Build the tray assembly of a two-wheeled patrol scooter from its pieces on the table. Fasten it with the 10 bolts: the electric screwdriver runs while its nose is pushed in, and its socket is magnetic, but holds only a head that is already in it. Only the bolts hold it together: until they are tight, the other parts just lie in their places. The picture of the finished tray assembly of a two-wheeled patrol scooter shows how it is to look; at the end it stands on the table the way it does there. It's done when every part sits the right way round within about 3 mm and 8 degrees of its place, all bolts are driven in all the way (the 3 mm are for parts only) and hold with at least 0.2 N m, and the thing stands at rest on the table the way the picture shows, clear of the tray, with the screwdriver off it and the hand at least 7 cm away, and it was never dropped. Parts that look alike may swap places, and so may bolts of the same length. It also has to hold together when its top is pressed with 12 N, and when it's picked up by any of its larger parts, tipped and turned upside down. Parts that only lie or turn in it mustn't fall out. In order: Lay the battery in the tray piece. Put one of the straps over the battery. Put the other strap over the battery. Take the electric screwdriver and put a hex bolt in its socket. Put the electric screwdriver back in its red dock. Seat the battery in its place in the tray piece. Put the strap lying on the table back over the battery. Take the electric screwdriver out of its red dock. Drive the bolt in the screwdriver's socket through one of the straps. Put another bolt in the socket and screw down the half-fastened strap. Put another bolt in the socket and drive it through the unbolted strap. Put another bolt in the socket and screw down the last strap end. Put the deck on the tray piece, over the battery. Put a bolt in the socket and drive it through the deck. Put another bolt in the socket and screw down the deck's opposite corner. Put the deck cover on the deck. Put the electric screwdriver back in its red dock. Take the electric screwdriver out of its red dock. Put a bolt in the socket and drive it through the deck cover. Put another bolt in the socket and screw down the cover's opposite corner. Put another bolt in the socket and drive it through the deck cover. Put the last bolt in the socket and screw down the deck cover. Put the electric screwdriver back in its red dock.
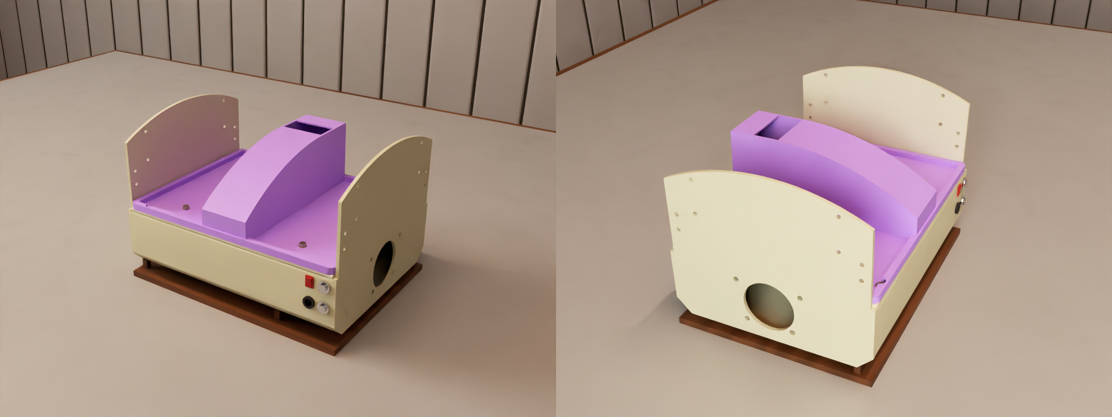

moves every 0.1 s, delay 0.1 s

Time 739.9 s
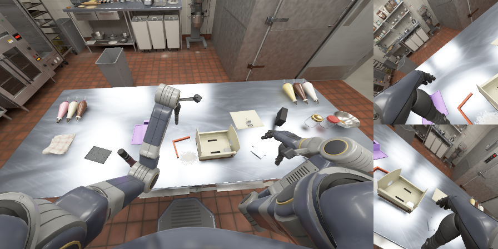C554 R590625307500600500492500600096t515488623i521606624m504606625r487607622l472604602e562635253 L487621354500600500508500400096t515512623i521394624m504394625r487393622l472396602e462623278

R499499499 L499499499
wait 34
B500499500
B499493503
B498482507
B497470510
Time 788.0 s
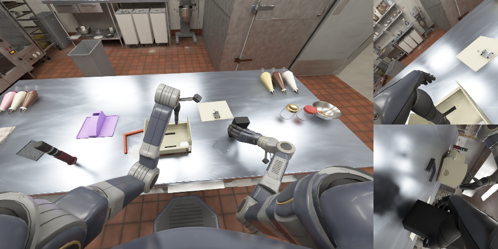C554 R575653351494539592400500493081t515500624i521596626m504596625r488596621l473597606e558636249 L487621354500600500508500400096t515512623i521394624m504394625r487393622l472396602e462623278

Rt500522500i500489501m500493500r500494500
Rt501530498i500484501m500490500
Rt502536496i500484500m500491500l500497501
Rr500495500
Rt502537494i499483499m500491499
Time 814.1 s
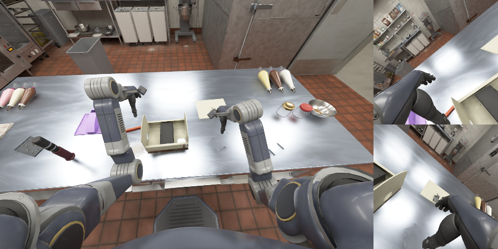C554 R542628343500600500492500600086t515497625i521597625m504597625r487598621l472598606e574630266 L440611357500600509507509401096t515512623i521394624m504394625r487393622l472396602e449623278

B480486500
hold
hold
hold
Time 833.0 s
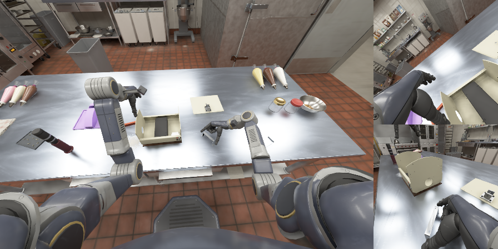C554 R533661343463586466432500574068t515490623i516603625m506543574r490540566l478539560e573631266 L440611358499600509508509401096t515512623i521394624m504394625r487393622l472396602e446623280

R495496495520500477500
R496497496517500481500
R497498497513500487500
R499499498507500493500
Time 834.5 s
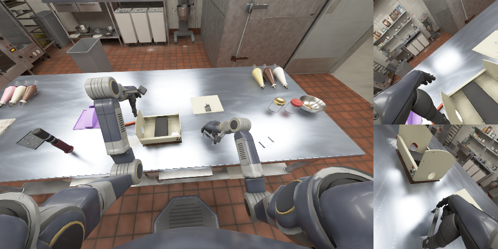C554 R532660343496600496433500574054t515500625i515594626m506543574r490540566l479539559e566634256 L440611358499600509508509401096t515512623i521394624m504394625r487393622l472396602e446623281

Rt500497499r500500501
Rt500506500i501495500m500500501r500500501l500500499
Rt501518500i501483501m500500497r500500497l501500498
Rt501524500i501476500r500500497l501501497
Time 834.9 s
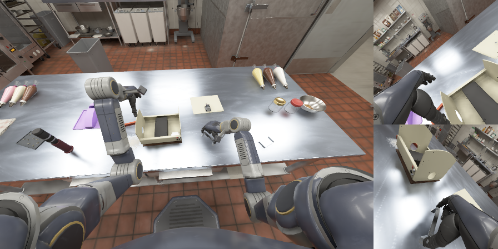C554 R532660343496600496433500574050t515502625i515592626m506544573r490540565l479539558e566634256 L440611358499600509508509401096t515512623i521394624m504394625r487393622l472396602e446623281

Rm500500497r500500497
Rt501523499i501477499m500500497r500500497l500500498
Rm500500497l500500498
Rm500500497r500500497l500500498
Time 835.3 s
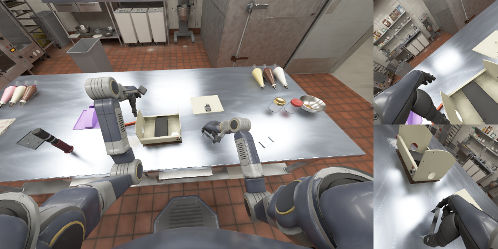C554 R532660343496600496433500574048t516504625i515591626m506544569r490540561l479539556e566634256 L440611358499600509508509401096t515512623i521394624m504394625r487393622l472396602e446623281

Rm500500497r500500497l500501498
Rm500500497l500501498
Rt500522499m500500497r500501498l500501498
Rm500501498l500501498
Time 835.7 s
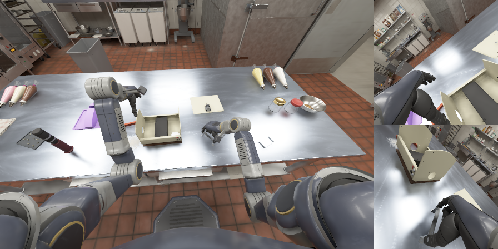C554 R532660343496600496433500574048t516504625i515591626m506544565r490540558l479540553e566634256 L440611358499600509508509401096t515512623i521394624m504394625r487393622l472396602e446623281

Rm500501498
Rr499501499l500501499
hold
Rr499501499
Rr500501499
Rr500502499
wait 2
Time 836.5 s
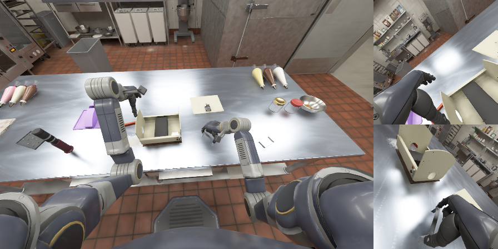C554 R532660343496600496433500574049t515504625i515591626m506545563r490543556l478542551e566634256 L440611358499600509508509401096t515512623i521394624m504394625r487393622l472396602e446623281

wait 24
R500498499
R500494499
R500488499
R499480500
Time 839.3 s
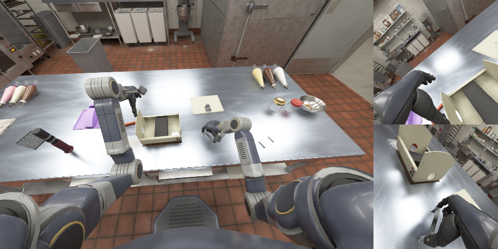C554 R532658343496600496433500574049t515504625i515591626m506545563r490543556l478542551e567634257 L440611358499600509508509401096t515512623i521394624m504394625r487393622l472396602e446623281

R498472500500499500500e514495515
R497465499
R496459498500499500500
R494454498500498500500
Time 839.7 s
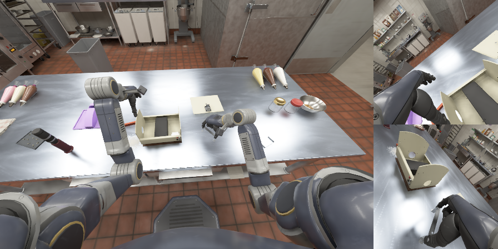C554 R531643343496600497432500573049t515504625i515591626m506545563r490543556l478542551e572631264 L440611358499600509508509401096t515512623i521394624m504394625r487393622l472396602e446623281

R493452498500498500500
R492452498500497500500
R489455499499495500500
R479461501499492500500
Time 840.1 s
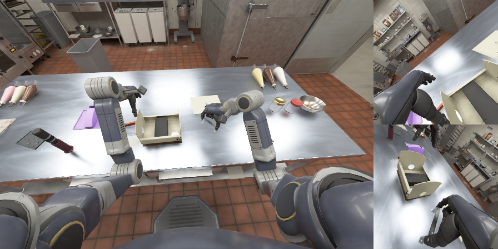C554 R527622343496600496428500569049t515504625i515591626m506545563r490543556l478542551e578623280 L440611358499600509508509401096t515512623i521394624m504394625r487393622l472396602e446623281

R469469502500488500500
R462480501500485501500e495479531
R458490500500483501500
R455496502500481500500
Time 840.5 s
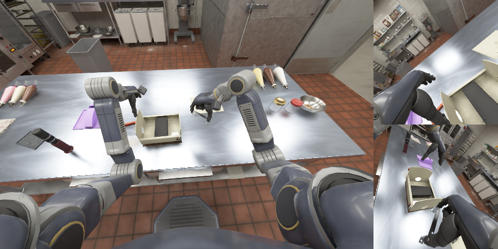C554 R511612343497600495414500552049t515504625i515591626m506545563r490543556l478542551e575614294 L440611358499600509508509401096t515512623i521394624m504394625r487393622l472396602e446623280

R453498504500481500500
R452499503500481501500
R452499501501481501500
R451501501501482501500
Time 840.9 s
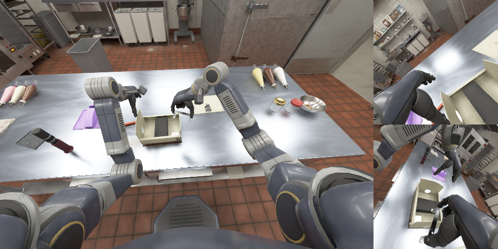C554 R490612345499600494403500524049t515504625i515591626m506545563r490543556l478542551e564606305 L440611357499600509508509401096t515512623i521394624m504394625r487393622l472396602e446623280

R452504501500482501500
R455511501500483501500
R461520501501485501500
R472533500501488501500
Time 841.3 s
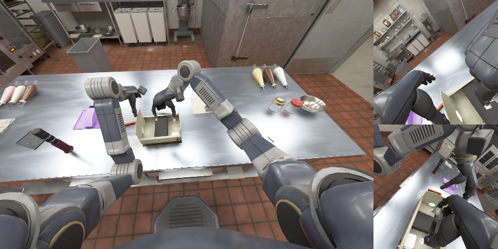C554 R470617345500600494400500498049t515504625i515591626m506545563r490543556l478542551e550600310 L440611357499600509508509401096t515512623i521394624m504394625r487393622l472396602e447623280

R483542499501492501500e490508495
R490546498501496500500
R494544499500497500500
R496536500t501522499
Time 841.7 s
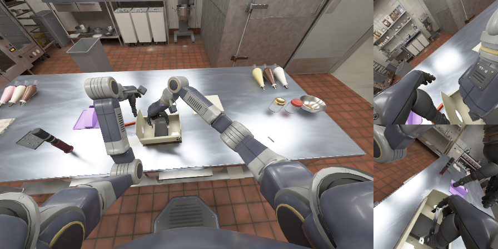C554 R464636345501600494401500488049t515504625i515591626m506545563r490543556l478542551e546604307 L440611357499600509508509401096t515512623i521394624m504394625r487393622l472396602e447623280

R498524500501499501500
R499511499
R500502499
hold
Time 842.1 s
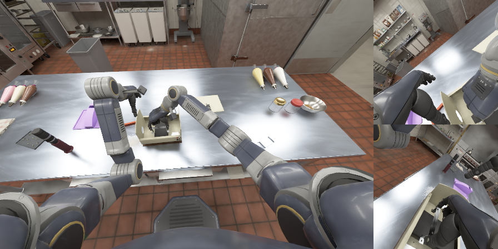C554 R463643346500600494401499487049t515504625i515591626m506545563r490543556l478542551e545606306 L440611357499600509508509401096t515512623i521394624m504394625r487393622l472396602e447623281

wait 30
Rt502522499
R501501500499500499500
R502503500498501499500
R502505500
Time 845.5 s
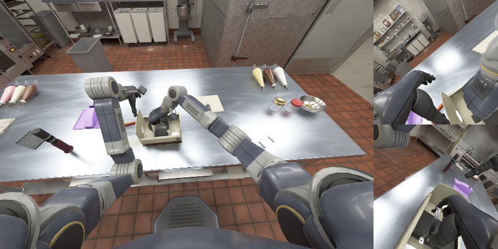C554 R463644346501600493401500488049t516504625i515591626m506545563r490543556l478542551e545606306 L440611357499600509508509401096t515512623i521394624m504394625r487393622l472396602e447623281

R502506500499501500500
R502508499t500522499
R502512498
R502515498
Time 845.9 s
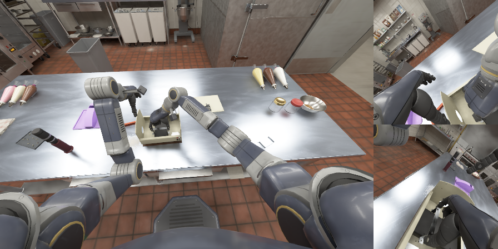C554 R464647346501600492401500489049t516504625i515591626m506545563r490543556l478542551e545607305 L440611357499600509508509401096t515512623i521394624m504394625r487393622l472396602e447623280

R502516499
R502515499
R501513499
R500509499
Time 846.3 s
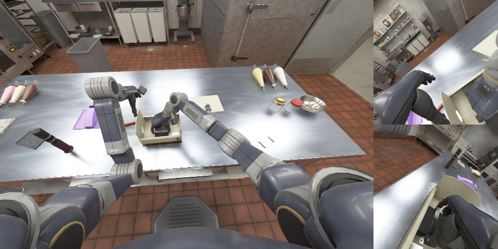C554 R464654346501600492401500489049t515504625i515591626m506545563r490543556l478542551e545609303 L440611357500600509508509401096t515512623i521394624m504394625r487393622l472396602e447623280

R501505499
R501502500
hold
hold
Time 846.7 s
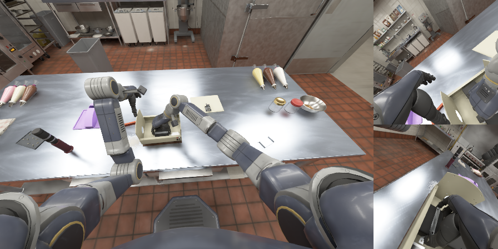C554 R464656346501600492401500489049t515504625i515591626m506545563r490543556l478542551e544609303 L440611358499600509508509401096t515512623i521394624m504394625r487393622l472396602e447623281

R501502499
hold
hold
hold
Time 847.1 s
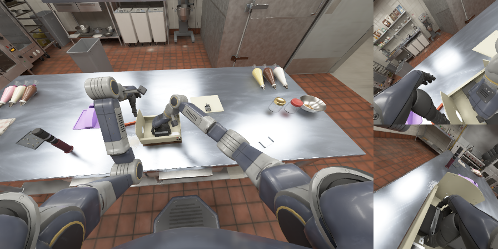C554 R464656346501600492401500489049t515504625i515590626m506545563r490543556l478542551e544609303 L440611358499600509508509401096t515512623i521394624m504394625r487393622l472396602e447623281

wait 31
R501501499
R501499499
R500497499
R499496498500499500500
R498495497500498500500
R498498497
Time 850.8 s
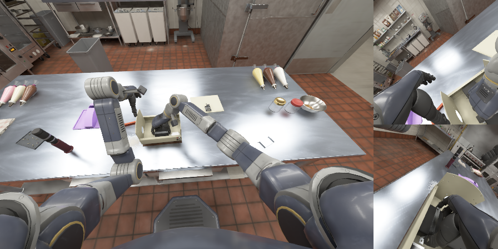C554 R464655345501600492401500488049t515504625i515590626m506545563r490543556l478542551e544609303 L440611357499600509508509401096t515512623i521394624m504394625r487393622l472396602e447623280

R499502498
R500504499
R500504499
R500503499
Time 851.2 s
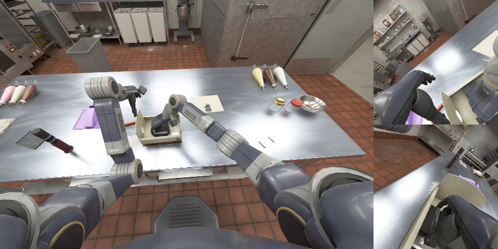C554 R463656345501600492401500487049t515503625i515590626m506545563r490543556l478542551e543609303 L440611357499600509508509401096t515512623i521394624m504394625r487393622l472396602e447623281

R501502499
Rt501523499
hold
hold
Rt500523499
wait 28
Rt499523499
hold
hold
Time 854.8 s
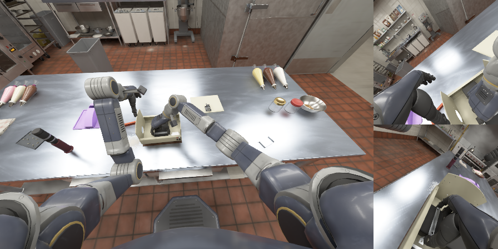C554 R463656345501600492401500487049t515503625i515590626m506545563r490543556l478542551e543609303 L440611358499600509508509401096t515512623i521394624m504394625r487393622l472396602e447623281

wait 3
R501500499
R501498499
R501496500t500523499
R501495500500501500500
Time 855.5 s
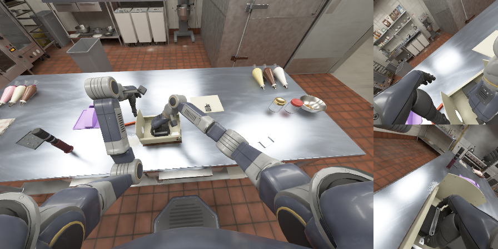C554 R463656345502600492401500487049t514503625i515590626m506545563r490543556l478542551e544609303 L440611357500600509508509401096t515512623i521394624m504394625r487393622l472396602e447623281

hold
R501501499
R500504499t502523499
R500505499
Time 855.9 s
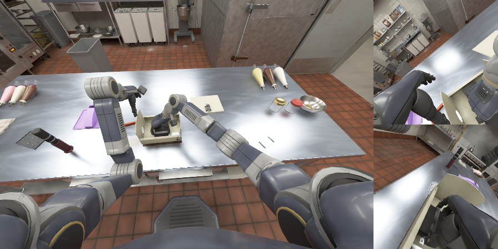C554 R463656345502600491401501488049t514503625i515590626m506545563r490543556l478542551e543609303 L440611357499600509508509401096t515512623i521394624m504394625r487393622l472396602e447623281

R501503499
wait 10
Rt502523499
hold
hold
hold
hold
hold
Rt503523499
hold
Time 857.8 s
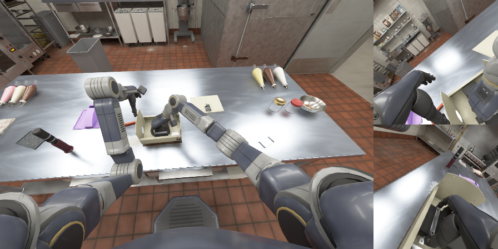C554 R463656346501600492401500488049t514503625i515590626m506545563r490543556l478542551e543609303 L440611358499600509508509401096t515512623i521394624m504394625r487393622l472396602e447623281

hold
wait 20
R501501499
R501499499
R501497499
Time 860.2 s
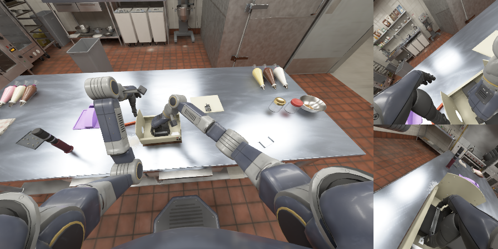C554 R463656346502600492401501488049t515503625i515590626m506545563r490543556l478542551e543609303 L440611358499600509508509401096t515512623i521394624m504394625r487393622l472396602e447623281

R501496498501502501500e504499501
R501496498501503501500
R501500498
R501504498
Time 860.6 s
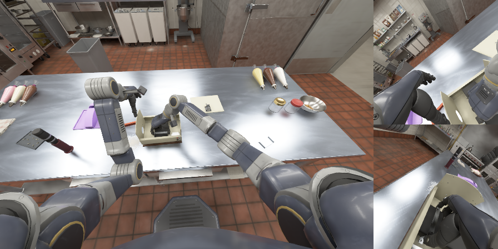C554 R463655345501600492400500491049t516503625i515590626m506545563r490543556l478542551e545609303 L440611357500600509508509401096t515512623i521394624m504394625r487393622l472396602e447623280

R501505499t501522499
R501504500
hold
Rt500522499
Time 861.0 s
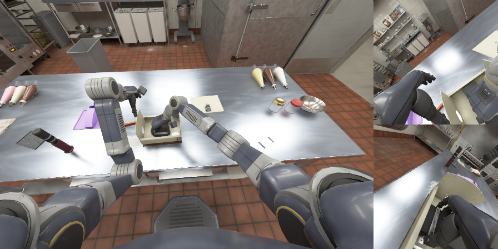C554 R463657345500600492400500490049t516503625i515590626m506545563r490543556l478542551e545610303 L440611358499600509508509401096t515512623i521394624m504394625r487393622l472396602e447623280

hold
hold
hold
hold
hold
hold
hold
hold
hold
hold
hold
hold
hold
Rt499522499
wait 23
R502502500
hold
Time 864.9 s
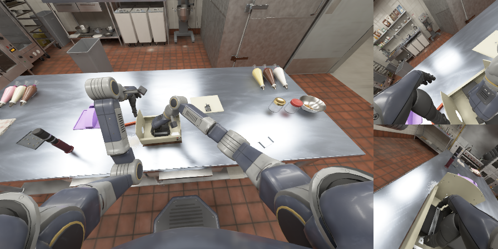C554 R463657346500600492400500490049t516504625i515590626m506545563r490543556l478542551e545610303 L440611358499600509508509401096t515512623i521394624m504394625r487393622l472396602e447623281

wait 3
R502502500
hold
hold
Rt500522498i501477498
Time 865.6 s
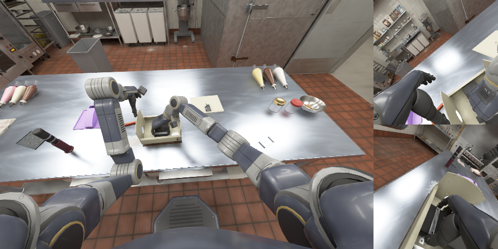C554 R464657346501600492400500490044t515507625i515588626m506545563r490543556l478542551e545610303 L440611358500600509508509401096t515512623i521394624m504394625r487393622l472396602e447623280

hold
Rt501522498
hold
R501500499
hold
hold
Ri502477498
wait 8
Rt502522497
hold
Rt502522498
hold
hold
hold
Rt502522498
hold
Ri501478498
hold
hold
hold
hold
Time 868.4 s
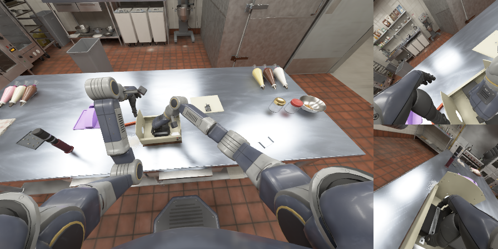C554 R464657346501600492400500490045t515506624i515589626m506545563r490543556l478542551e545610303 L440611357500600509508509401096t515512623i521394624m504394625r487393622l472396602e447623280

hold
Rt503522498
hold
Rt502514500i501485500
Rt500503500i500497500
Rt500499500i500501500
Rt500498500i500502500
Rt500497500i500503500
Rt500493500i500505500m500500501r500499501l500500501
Rt500488500i500511499m500499505r500498505l500498504
Ri500508500m500500506r500497506
Ri500505500m500500506r500498507l500499505
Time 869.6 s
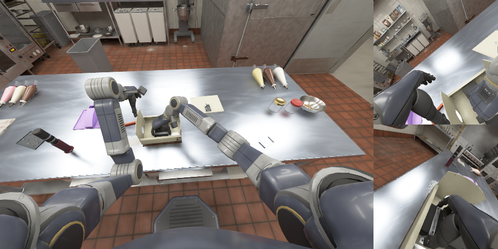C554 R464658345501600492400500491061t515495625i515599625m506544566r490542559l478541553e545610302 L440611357500600509508509401096t515512623i521394624m504394625r487393622l472396602e447623280

Rm500500506r500499505l500499505
Rm500499505r500500504
hold
Rm500500502
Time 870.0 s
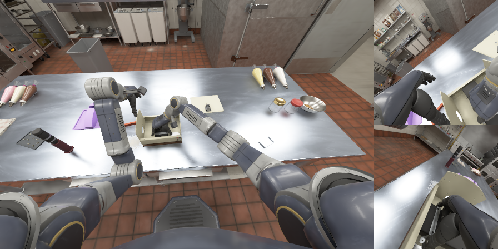C554 R464657345501600492400500491064t515492624i515599626m506543573r490540566l478539559e545610302 L440611357500600509508509401096t515512623i521394624m504394625r487393622l472396602e447623280

hold
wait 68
R501496499
R501491499
R501482500
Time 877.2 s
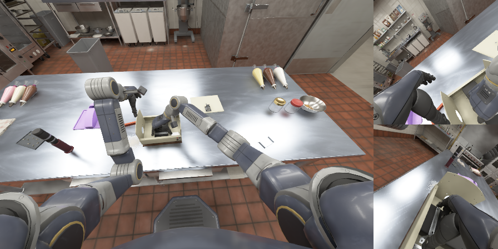C554 R464656345501600492400500491064t515492624i515599626m506544574r490540566l478539559e545610303 L440611357500600509508509401096t515512623i521394624m504394625r487393622l472396602e447623280

R501472500
R504463500499501500500
R508457499499502500500
R513455498499504500500
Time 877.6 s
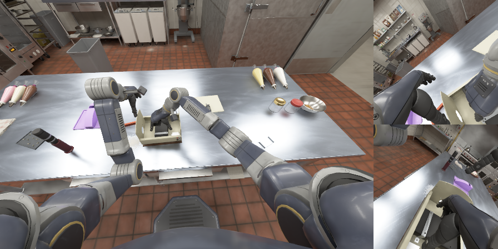C554 R465640346500600492400500492064t515492624i515599626m506544574r490540566l478539559e547606305 L440611357500600509508509401096t515512623i521394624m504394625r487393622l472396602e447623280

R519455497498507499500e515492508
R526460497497511500500
R533468496496516500500
R539478495495519500500
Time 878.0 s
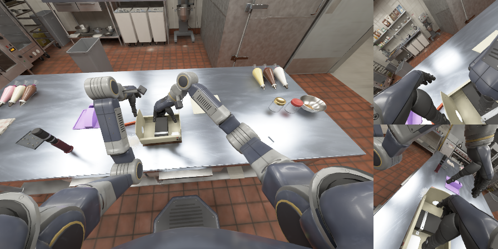C554 R476622345499599488400500510064t515492624i515599626m506544574r490540566l478539559e556605306 L440611357500600509508509401096t515512623i521394624m504394625r487393622l472396602e447622281

R544488495495521501500
R546496495495523502500
R547500495495523502500
R548501495495523502500e524517473
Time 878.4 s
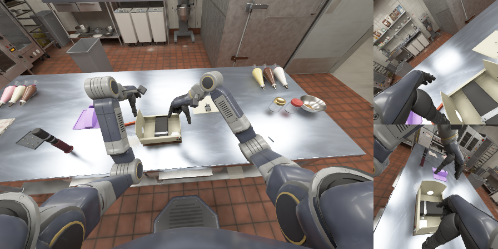C554 R496619343490598483410499543064t515492624i515599626m506544574r490540566l478539559e568614297 L440611357500600509508509401096t515512623i521394624m504394625r487393622l472396602e446622281

R549501494495523502500
R549500493495523502500
R547500493495523503500
R546500493496523504500
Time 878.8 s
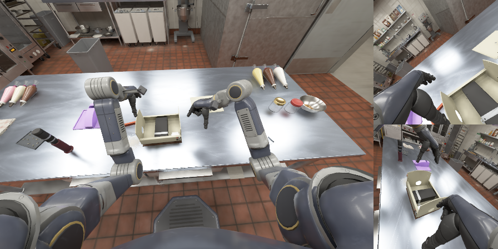C554 R517620340479596481431499573064t515492624i515599626m506544574r490540566l478539559e575623282 L440611358500600509508509401096t515512623i521394624m504394625r487393622l472396602e446623281

R547501495497523504500
R548501496497522503500
R549500495497522504500
R549500494497523505500
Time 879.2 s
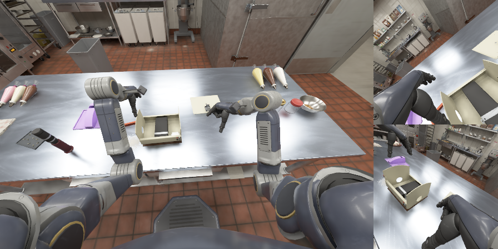C554 R539620339466593487461499592064t515492624i515599626m506544574r490540566l478539559e576628270 L440611358499600509508509401096t515512623i521394624m504394625r487393622l472396602e446623281

R548499494498523504500
R547499494499523504500
R545500494499523505500e498505483
R544500494500523505500
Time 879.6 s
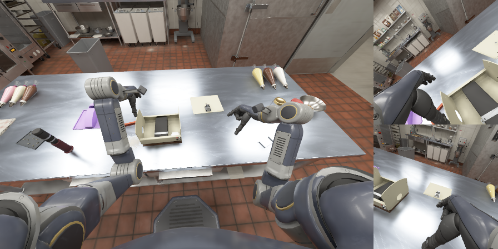C554 R560620337456590499497500600064t515492624i515599626m506544574r490540566l478539559e574631261 L440611358499600509508509401096t515512623i521394624m504394625r487393622l472396602e446623281

R546500494500523504500
R546500495501523505500
R546499496502523505500
R546499495501523504500
